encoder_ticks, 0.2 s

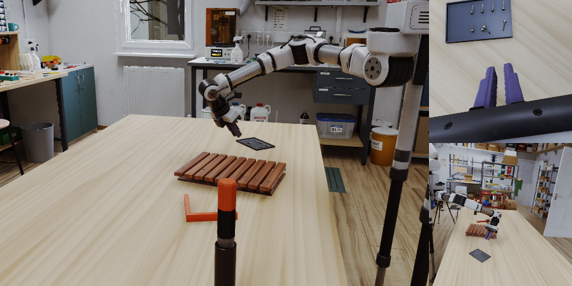R joints 58 96 -115 85 -95 100 157, 686 -285 79, -41 -44 -80, -74 67 1, 12. Torso joints 652. Base. Camera 547 1205 494, 14 -95 -29, -99 -15 1
2707,3145,742,3010,969,3190,3834,12,652,0,0,2048

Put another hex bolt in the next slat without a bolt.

2672,3118,678,2908,943,3220,3808,12,652,0,0,2048
